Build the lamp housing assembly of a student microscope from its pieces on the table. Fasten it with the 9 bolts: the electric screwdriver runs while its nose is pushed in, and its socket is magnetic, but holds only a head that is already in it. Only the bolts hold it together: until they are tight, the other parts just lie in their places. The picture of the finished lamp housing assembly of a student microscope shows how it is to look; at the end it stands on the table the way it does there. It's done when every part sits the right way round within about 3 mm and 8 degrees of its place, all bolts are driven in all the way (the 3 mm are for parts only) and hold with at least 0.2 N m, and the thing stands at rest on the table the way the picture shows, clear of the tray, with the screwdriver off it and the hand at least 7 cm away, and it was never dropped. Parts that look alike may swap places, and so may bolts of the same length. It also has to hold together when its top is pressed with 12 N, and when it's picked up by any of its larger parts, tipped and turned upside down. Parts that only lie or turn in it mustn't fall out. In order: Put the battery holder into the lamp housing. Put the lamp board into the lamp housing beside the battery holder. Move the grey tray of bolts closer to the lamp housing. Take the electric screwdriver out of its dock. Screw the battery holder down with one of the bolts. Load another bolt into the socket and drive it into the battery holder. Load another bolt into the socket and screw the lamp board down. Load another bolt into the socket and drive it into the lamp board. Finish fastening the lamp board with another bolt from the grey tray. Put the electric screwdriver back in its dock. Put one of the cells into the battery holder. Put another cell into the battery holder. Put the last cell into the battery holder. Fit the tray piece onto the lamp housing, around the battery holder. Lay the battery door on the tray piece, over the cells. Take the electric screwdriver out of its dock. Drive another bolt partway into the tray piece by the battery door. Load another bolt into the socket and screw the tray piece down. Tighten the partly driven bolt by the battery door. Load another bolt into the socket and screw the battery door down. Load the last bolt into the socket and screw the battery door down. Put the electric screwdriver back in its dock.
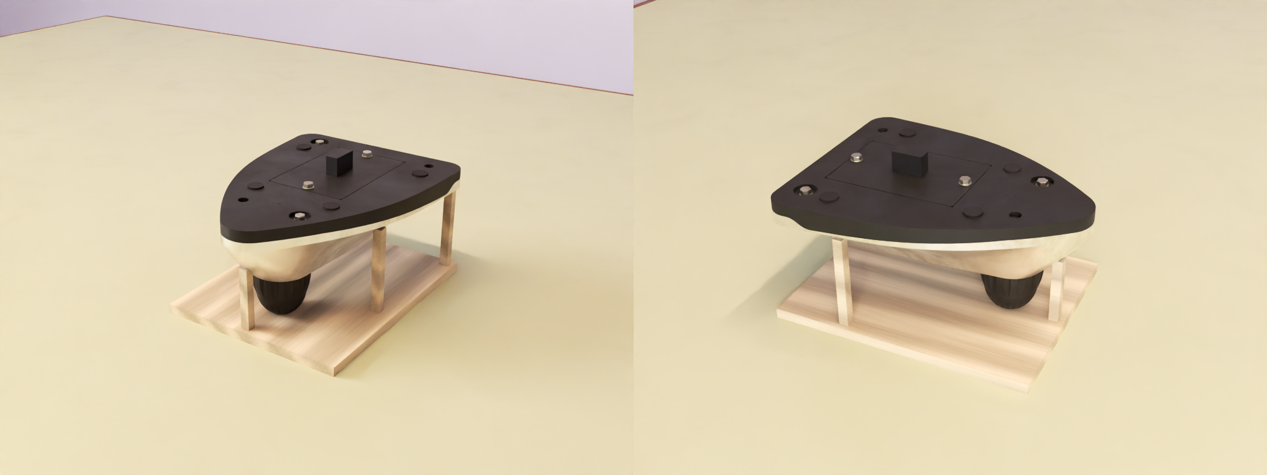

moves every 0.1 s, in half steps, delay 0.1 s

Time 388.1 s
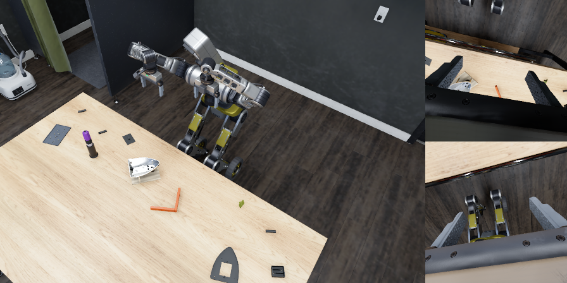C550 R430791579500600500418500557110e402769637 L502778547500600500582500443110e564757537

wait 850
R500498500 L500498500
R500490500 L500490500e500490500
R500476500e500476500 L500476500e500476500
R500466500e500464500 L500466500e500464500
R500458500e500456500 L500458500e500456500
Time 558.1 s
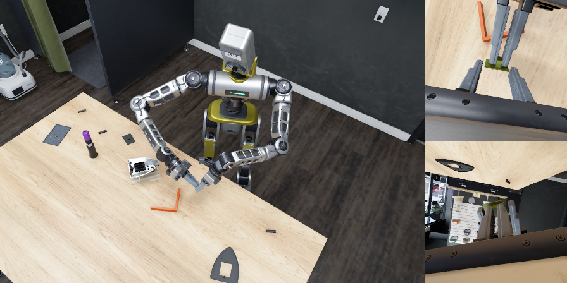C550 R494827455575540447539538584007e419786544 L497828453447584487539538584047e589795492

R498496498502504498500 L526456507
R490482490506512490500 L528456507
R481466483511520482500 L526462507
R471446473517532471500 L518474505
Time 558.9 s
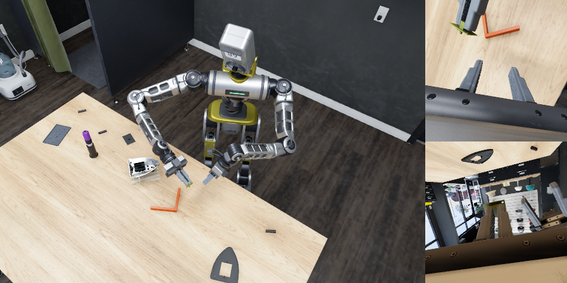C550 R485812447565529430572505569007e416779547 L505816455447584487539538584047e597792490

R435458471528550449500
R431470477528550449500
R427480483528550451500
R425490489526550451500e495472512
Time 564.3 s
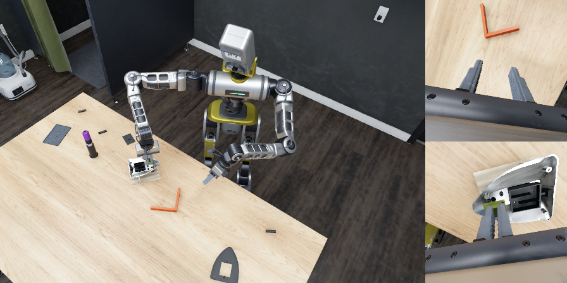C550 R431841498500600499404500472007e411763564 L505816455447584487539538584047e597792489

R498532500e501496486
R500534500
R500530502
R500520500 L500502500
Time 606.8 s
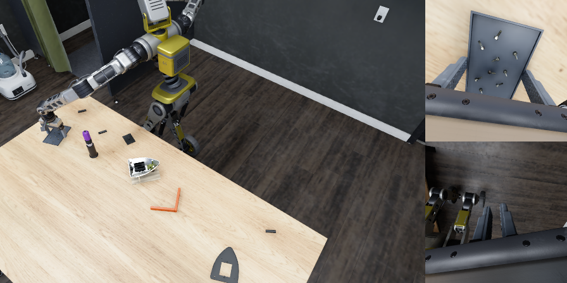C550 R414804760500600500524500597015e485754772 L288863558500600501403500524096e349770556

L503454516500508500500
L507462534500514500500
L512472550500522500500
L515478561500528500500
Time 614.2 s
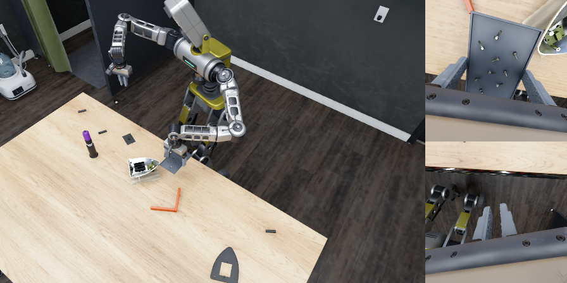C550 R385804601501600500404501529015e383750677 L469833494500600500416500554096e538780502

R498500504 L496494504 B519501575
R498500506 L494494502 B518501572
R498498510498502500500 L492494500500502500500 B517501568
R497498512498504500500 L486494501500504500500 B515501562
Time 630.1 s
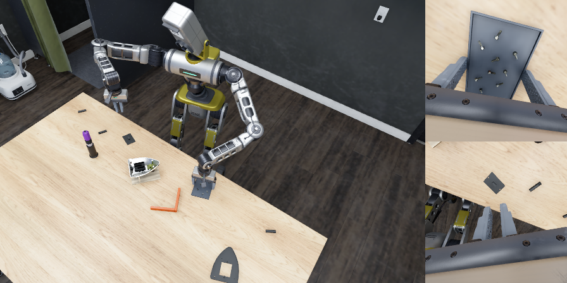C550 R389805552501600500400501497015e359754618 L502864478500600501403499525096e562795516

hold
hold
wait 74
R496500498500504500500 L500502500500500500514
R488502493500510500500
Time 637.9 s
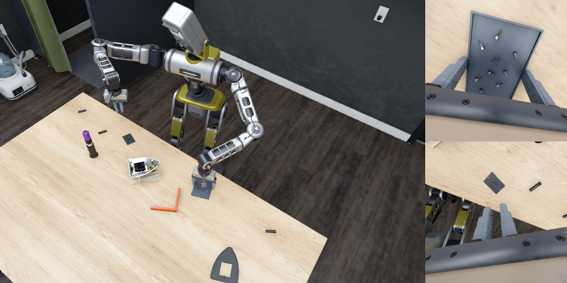C550 R389805552501600500400501497015e359754618 L502864478500600501403500525096e562795516

R477504485500520500508
R461506474500532500500
R444508462500546500508
R432508455500556500500
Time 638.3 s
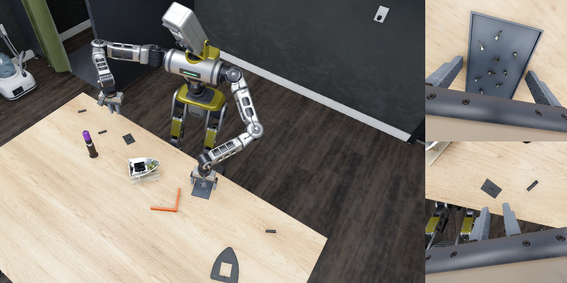C550 R382805548501600500401501517029e359754617 L502864478500600500403500525110e562795516

R426508451500562500508
R424508447500564500500
R424508445498566502505e504492456 L500496500
R424510445498566502500 L500492500
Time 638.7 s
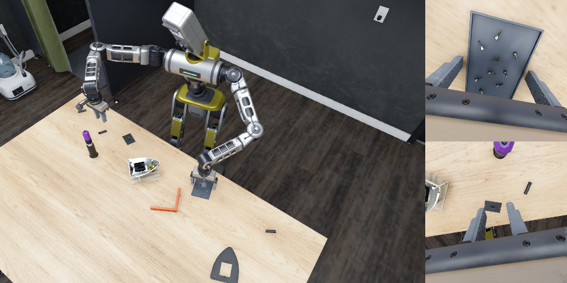C550 R366807536501600500420501560042e359754609 L502864478500600500403500525110e562795516

R428508451500560502508 L500486500
R438508459500552502500 L500480500
R453506466498542502500 L500476500
R467504477498528500500 L500476500
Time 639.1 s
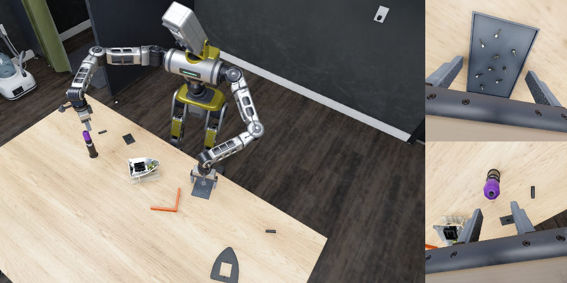C550 R351809526501600500453500588049e361754599 L502861478500600500403500525110e562794515

R481502487498516500500 L500478500
R492500494 L500486500
R498500500500500502500 L500492500
R500500500
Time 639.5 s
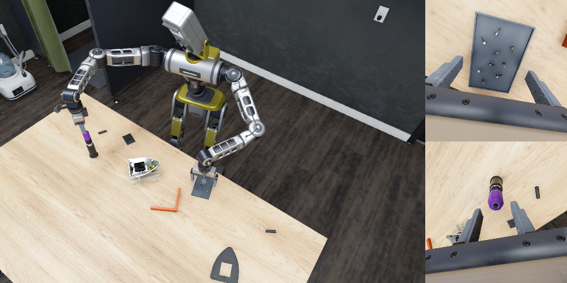C550 R347810524501600499463501593049e362754595 L502857478500600500403500525110e563792515

hold
hold
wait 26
R500504500
R502512500
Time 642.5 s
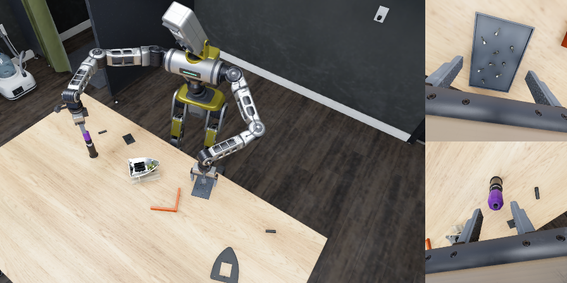C550 R347810524500600499462501593049e362754595 L502856478500600501403500525110e563792515

R504526500
R502540500e500506496
R502550500
R502554500
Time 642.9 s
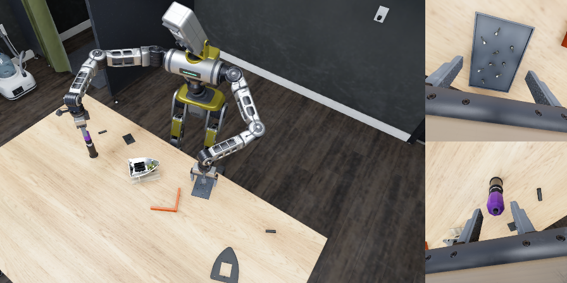C550 R348817524500600499463501593049e362755595 L502857478500600501403500525110e563792515

R500556502502500500500
R500552500
R500544498
R500534500
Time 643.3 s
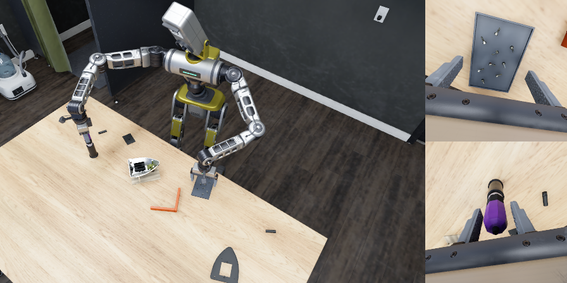C550 R348829524500600500463500593049e362760593 L502856478500600500403500525110e563792515

R500524500
R500514500
R500506500
R500502500
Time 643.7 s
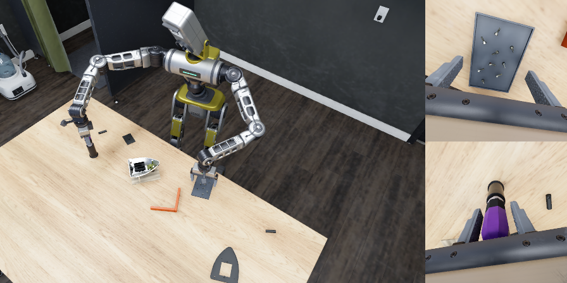C550 R348833524500600500463500593049e362762592 L502856478500600500403500525110e563792515

R500500500500500500460
R500500500500500500460
R500500500500500500460
R500500500500500500490
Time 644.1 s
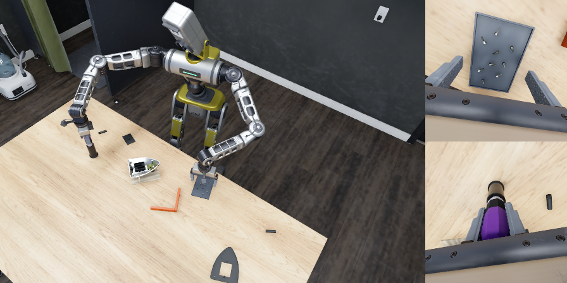C550 R348833524500600500463500593032e362762592 L502856478500600501403500525110e563792515

R500500500500500500490
R500500500500500500490
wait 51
L500500500500500500496
R500496500 L498498502500494500500
R500490500 L494496506500486500496
R500474500 L489494512500480500496
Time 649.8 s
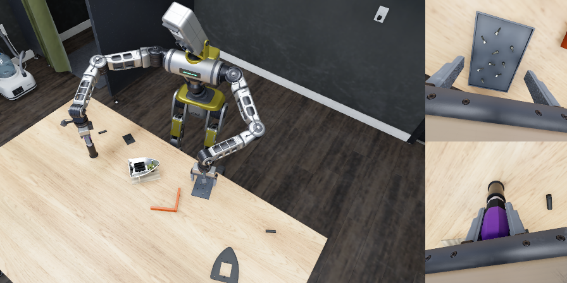C550 R348833524500600500463500593032e362762592 L502856478500600501403500523106e563792515

R500456500 L485494517500474500496
R500444500 L487494515500474500496
R500438500e500472506 L489494512500478500496
R500436498 L492494508500486500496e498498498
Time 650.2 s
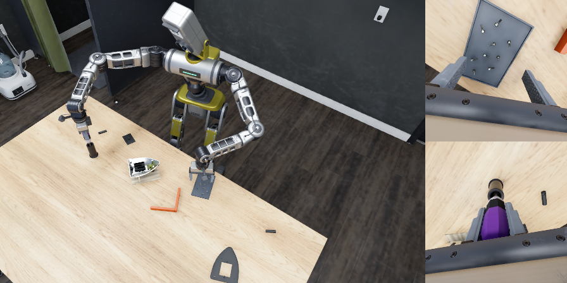C550 R348824524500600500463500593032e362759594 L499855481500600500400500503096e562793515

R502434498 L496496502500494500496
R506436498 L500500500500500500496
R514438497500498500500 L502502500500500500496
R530442493500492500500 L502500500500500500496
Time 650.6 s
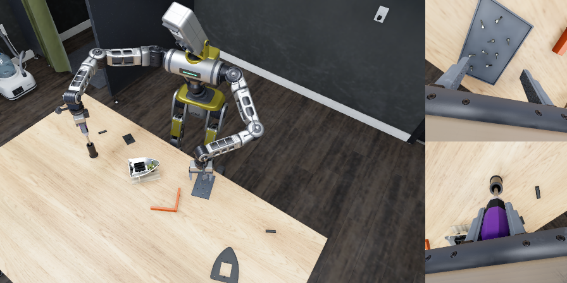C550 R349810523500600500462500593032e362753594 L498854482500600500400500499088e562793515

R552452490500486500500 L500500500500500500496
R569460485500480500500 L500500500500500500496
R583468481500476500500 L500500500500500500496
R593476478500474500500 L500500500500500500496
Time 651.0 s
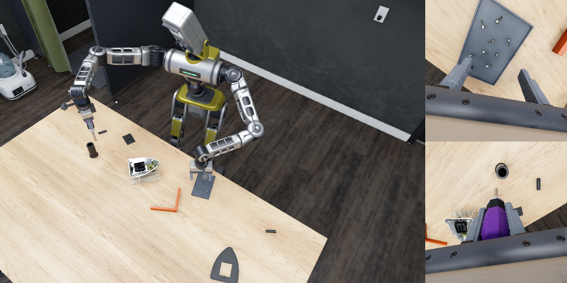C550 R361800521500600500451500587032e363750593 L498854482500600500400500499080e562793515

R599482478500474498500e513484473 L500500500500500500496
R599486480500474498500 L500500500500500500496
R599490480500472500500 L500500500500500500496
R599496478500472500500 L500500500500500500496
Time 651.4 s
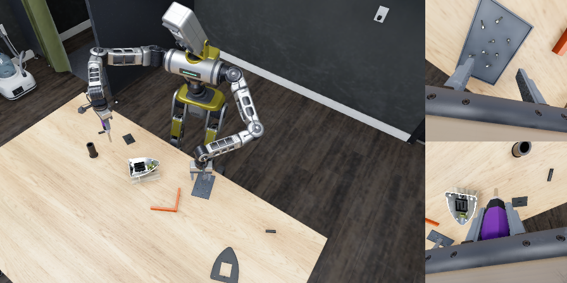C550 R380797517500600500437500577032e366747587 L498854482500600500400500499074e562793515

R599498476500474498500e526488455 L500500500500500500496
R597500478500474498500 L502500500500500500496
R597498478500472500500 L502500500500500500496
R599502478500472500500 L500500502500500500496
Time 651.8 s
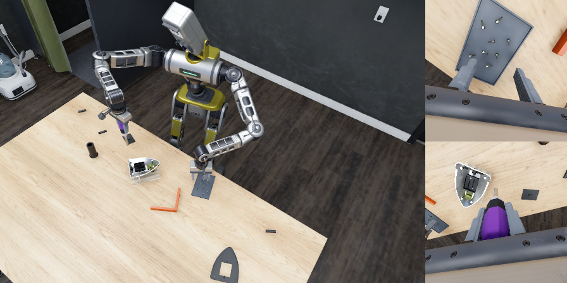C550 R405796512500600500420500560032e372745577 L498854482500600500400500499064e562793515

R599504478500474500500e544494448 L500500500500500500496
R597508480500474498500 L500500500500500500496
R597510480500474498500 L500500500500500500496
R595516478498474500500e556502450 L500500500500500500496
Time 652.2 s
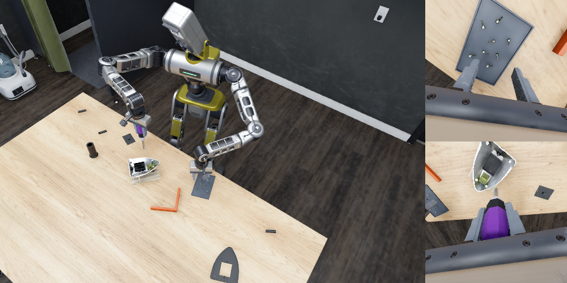C550 R427798507501600501409500542032e381744565 L498854482500600500400500499056e562793515

R595520478498474500500 L500500500500500500496
R587522482500476500500 L500498500500500500496
R577522483500478498500 L500498500500500500496
R557518486498484498500 L500500500500500500496
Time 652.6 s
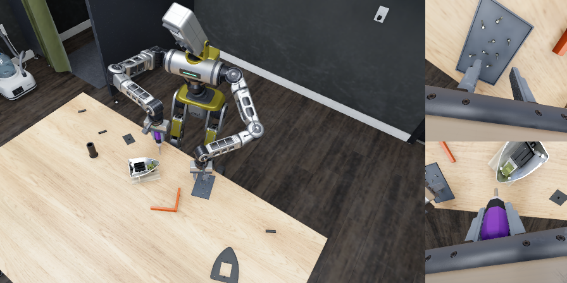C550 R447803503500600501403500524032e394746554 L498854482500600500400500499048e562794515

R538514492500490500500e527502483 L500500500500500500496
R518506497500494500500 L500500502500500500496
R506502500 L500502502500500500496
L500502500500500500496
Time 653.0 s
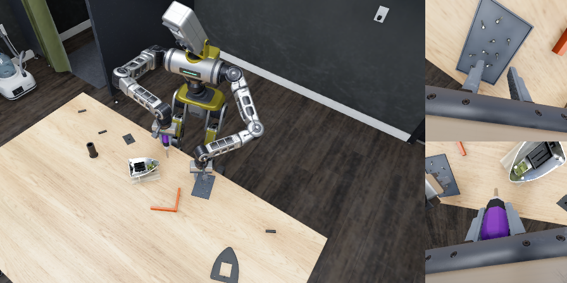C550 R454806501501600500401501517032e401747550 L498854482500600501400500499040e562792515

L500500500500500500496
L500498500500500500496
L500500500500500500496
L500500500500500500496
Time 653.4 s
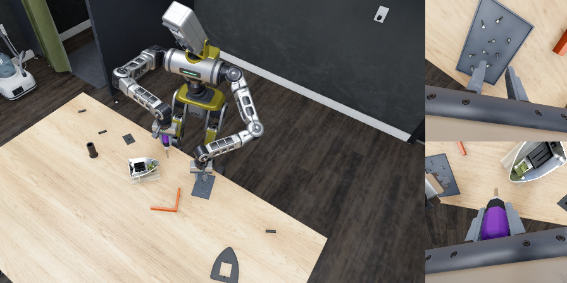C550 R454806501501600500401501517032e401748550 L498854482500600501400500499032e562793515

L500500500500500500496
L500500500500500500496
L500500500500500500496
L500500500500500500496
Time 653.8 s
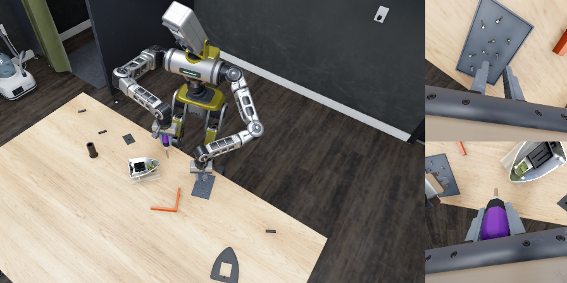C550 R454806501501600500401501517032e401748550 L498854482500600501400500499026e562793515

L500500500500500500496
L500500500500500500496
L500498500500500500496
L500498500500500500496
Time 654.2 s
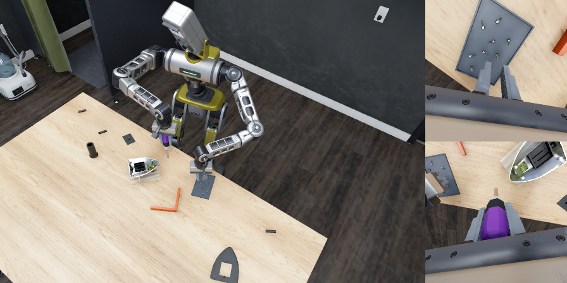C550 R454806501501600500402501517032e401748550 L498854482500600501400500499018e562793515

L500500500500500502496
L500500500500500500496
L500500502500500500497
hold
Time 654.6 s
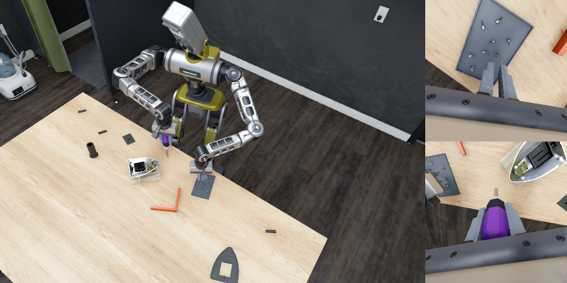C550 R454806501501600500402501517032e401748550 L498854482500600501400500499008e562793515

hold
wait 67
L500508500
L500518500500498500500
L500530500500496500500
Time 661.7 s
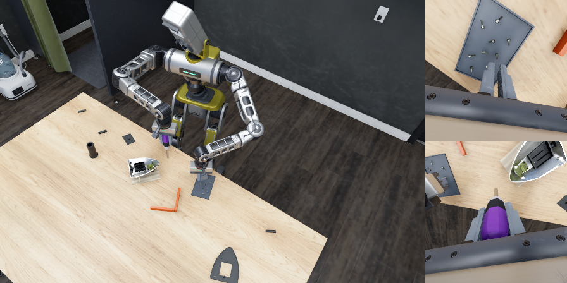C550 R454806501501600500402501517032e401748550 L498856482500600501400500498008e562793515

L500540500500496500500
L500536500
L500522500498498500500
L500510500
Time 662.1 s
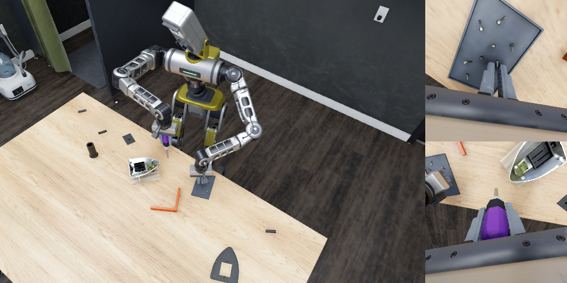C550 R454806501501600500402501517032e401748550 L498862482500600501400500496008e560796516

hold
hold
L502502500500500500497
hold
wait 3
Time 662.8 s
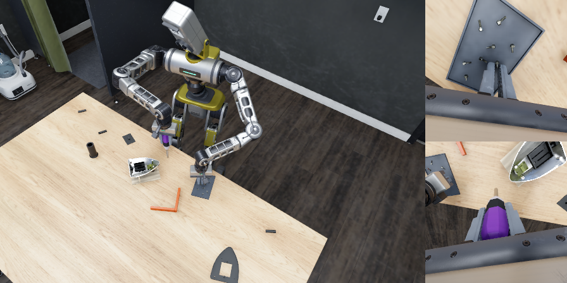C550 R454806501501600500402501517032e401748550 L498864482499600500400499496008e561796516

L500502500500500500497
hold
hold
L500502500500500500504
